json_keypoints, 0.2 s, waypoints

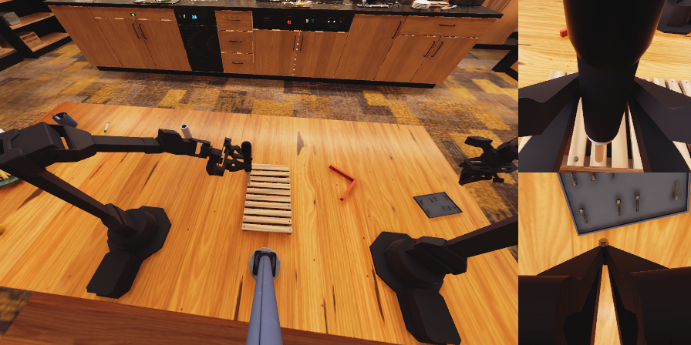R 347 -710 115, 1 -1 -100, -11 99 -1, 2. L 300 88 177, 5 -94 -34, -100 -5 1, 29. Camera -87 8 659, 58 6 -81, 11 -99 0
{"right": {"points": [345.2, -709.6, 234.9, 347.9, -721.2, 115.0, 345.5, -699.5, 114.8]}, "left": {"points": [294.4, 200.8, 218.0, 275.3, 86.9, 177.0, 324.7, 89.5, 176.6]}}

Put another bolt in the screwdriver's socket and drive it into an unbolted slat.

{"right": {"points": [370.0, -687.3, 250.3, 374.8, -697.0, 130.4, 374.0, -677.0, 130.4]}, "left": {"points": [294.3, 200.7, 218.0, 277.5, 87.0, 177.0, 322.1, 89.2, 177.0]}}
